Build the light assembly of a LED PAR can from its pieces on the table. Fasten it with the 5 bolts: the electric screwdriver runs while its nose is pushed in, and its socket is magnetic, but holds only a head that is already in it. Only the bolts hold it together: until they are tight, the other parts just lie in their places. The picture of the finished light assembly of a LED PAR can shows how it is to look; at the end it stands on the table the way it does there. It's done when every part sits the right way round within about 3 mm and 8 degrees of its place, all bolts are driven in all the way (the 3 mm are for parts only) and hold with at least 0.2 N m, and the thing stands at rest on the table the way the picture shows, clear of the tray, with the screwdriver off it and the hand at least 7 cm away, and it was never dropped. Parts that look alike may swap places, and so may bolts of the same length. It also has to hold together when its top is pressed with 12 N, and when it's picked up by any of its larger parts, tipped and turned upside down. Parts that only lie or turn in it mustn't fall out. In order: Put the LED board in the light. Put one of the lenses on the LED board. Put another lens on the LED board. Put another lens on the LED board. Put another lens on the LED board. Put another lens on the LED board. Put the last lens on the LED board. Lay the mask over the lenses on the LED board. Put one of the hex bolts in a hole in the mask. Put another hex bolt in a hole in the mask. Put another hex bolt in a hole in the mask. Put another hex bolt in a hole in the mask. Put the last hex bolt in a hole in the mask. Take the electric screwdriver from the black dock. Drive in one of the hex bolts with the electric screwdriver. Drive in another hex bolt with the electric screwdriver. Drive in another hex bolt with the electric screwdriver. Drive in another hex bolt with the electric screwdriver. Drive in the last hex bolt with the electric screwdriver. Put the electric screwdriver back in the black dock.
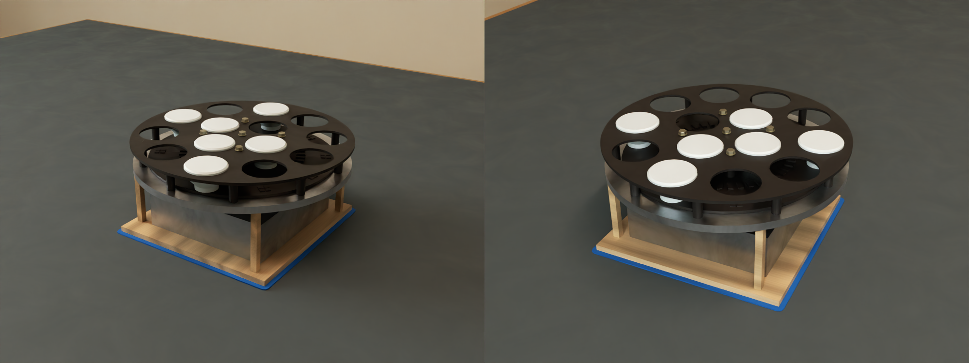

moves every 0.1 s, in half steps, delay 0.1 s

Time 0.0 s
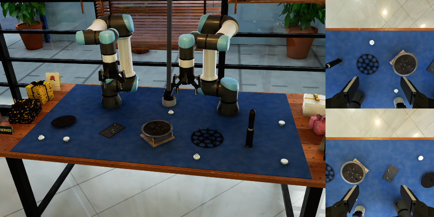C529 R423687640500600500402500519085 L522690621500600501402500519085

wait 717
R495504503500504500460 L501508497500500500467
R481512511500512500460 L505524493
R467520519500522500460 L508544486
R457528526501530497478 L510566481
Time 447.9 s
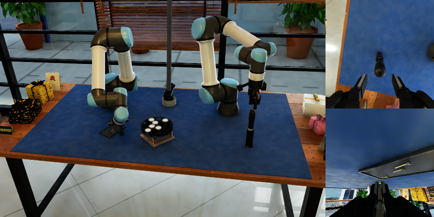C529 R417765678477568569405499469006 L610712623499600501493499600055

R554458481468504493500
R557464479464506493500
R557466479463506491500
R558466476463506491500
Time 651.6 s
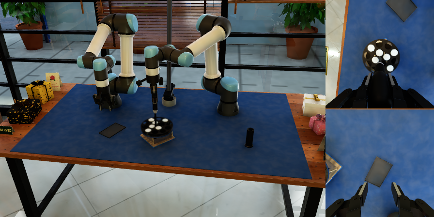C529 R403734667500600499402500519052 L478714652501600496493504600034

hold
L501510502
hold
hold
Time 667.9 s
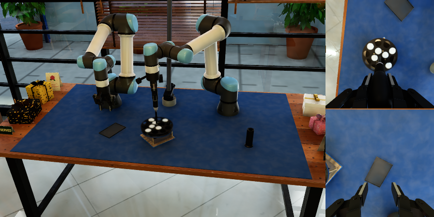C529 R403734667500600499402500519052 L478710652503600499493501600034

L500510500
L500510500
L502510499
hold
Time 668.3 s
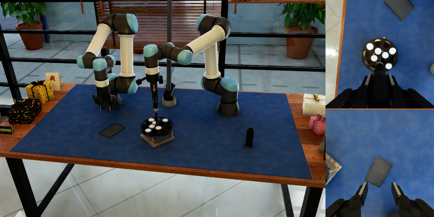C529 R403734667500600499402500519052 L478712653503600500493501600034

L500506500
L500508500
hold
hold
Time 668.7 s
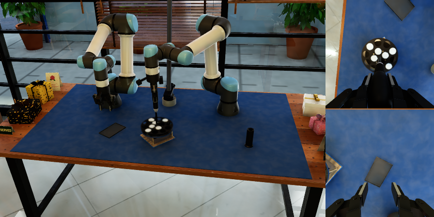C529 R403734667500600499402500519052 L478712653503600500493501600034

L500508500
hold
L500508500
hold
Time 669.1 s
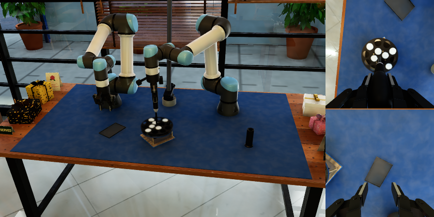C529 R403734667500600499402500519052 L478712653503600500493501600034

L500508500
L502510499
hold
hold
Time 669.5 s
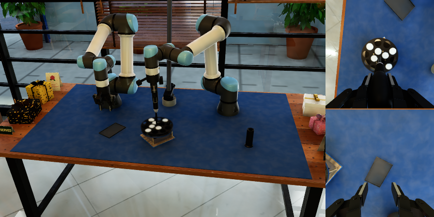C529 R403734667500600499402500519052 L478712652503600500493500600034

hold
L500508500
hold
hold
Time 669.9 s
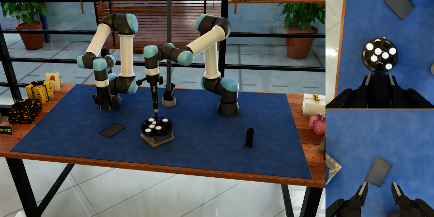C529 R403734667500600499402500519052 L478712652503600500493500600034

hold
hold
L500508500
hold
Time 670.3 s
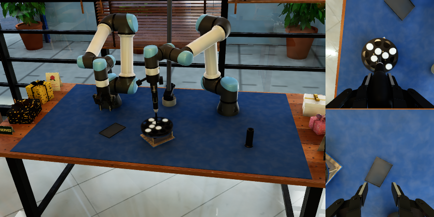C529 R403734667500600499402500519052 L478713652503600500493500600034

hold
L500508500
hold
L500510500
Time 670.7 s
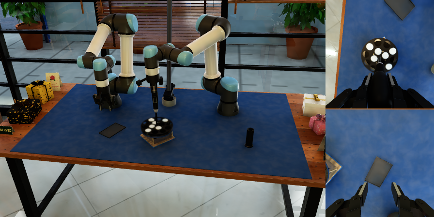C529 R403734667500600499402500519052 L478713653503600500493500600034

hold
hold
hold
hold
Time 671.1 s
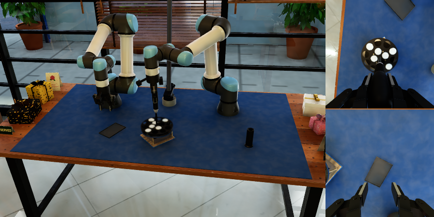C529 R403734667500600499402500519052 L478713652503600500493500600034

hold
hold
L502510499
hold
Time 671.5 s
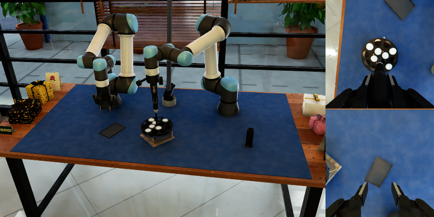C529 R403734667500600499402500519052 L478713652503600500493500600034

hold
hold
hold
hold
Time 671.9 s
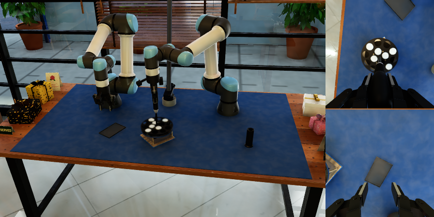C529 R403734667500600499402500519052 L478713652503600500493500600034

L500508500
L500510500
hold
hold
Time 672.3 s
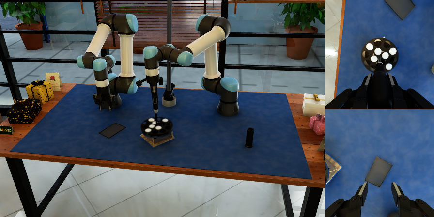C529 R403734667500600499402500519052 L478713652503600500493500600034

hold
hold
hold
L500510500
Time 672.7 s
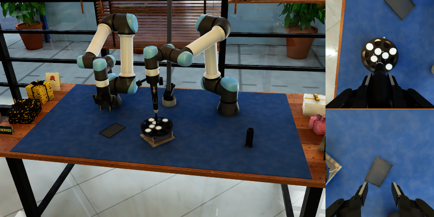C529 R403734667500600499402500519052 L478714652503600500493500600034

hold
hold
hold
hold
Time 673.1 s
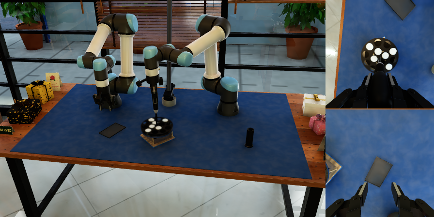C529 R403734667500600499402500519052 L478714652503600500493500600034

hold
hold
hold
hold
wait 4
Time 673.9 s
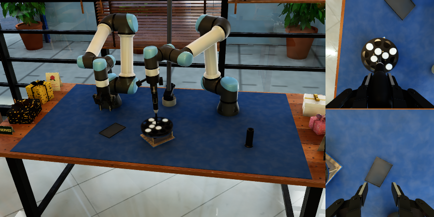C529 R403734667500600499402500519052 L478714652503600500493500600034

L501504502
L501488502
L500474496
L491472475
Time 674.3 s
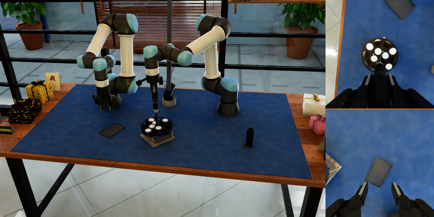C529 R403734666500600499402500519052 L478712653503600500493501600034

L482476460
L482492464
L488502475
hold
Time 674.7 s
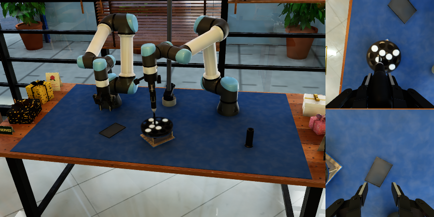C529 R403734667500600499402500519052 L475709646503600500493500600034

hold
hold
hold
hold
hold
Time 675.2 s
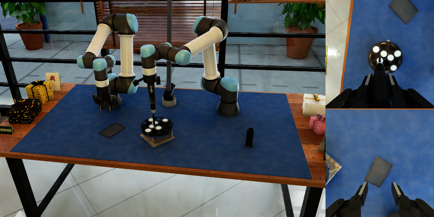C529 R403734667500600499402500519052 L475709645503600500493501600034

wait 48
L500500500
L497504499
L497508499
L500510500
L500508500
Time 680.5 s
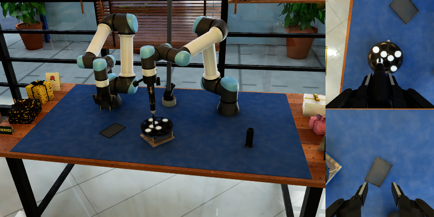C529 R403734666500600499402500519052 L475711645503600500493501600034

L500510500
hold
hold
L500506500
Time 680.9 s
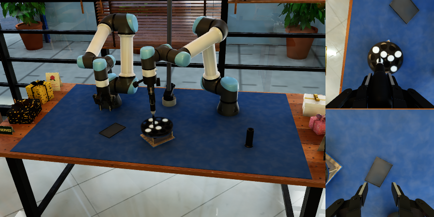C529 R403734667500600499402500519052 L475711645503600500493500600034

L500508500
hold
hold
L500508500
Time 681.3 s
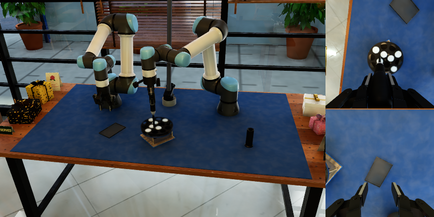C529 R403734667500600499402500519052 L474712645503600500493500600034

hold
hold
L501508502
hold
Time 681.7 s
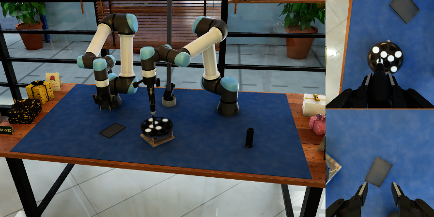C529 R403734667500600499402500519052 L474712645503600500493500600034

hold
L502508499
hold
hold
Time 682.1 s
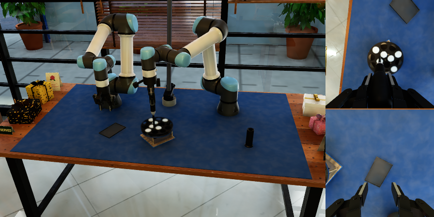C529 R403734667500600499402500519052 L475712645503600500493500600034

L500508500
hold
hold
hold
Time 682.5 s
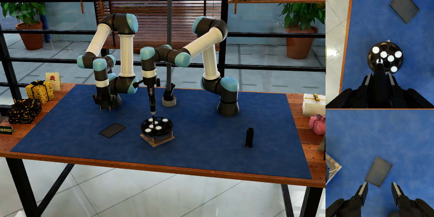C529 R403734667500600499402500519052 L474712645503600500493500600034

hold
L500508500
hold
L500510500
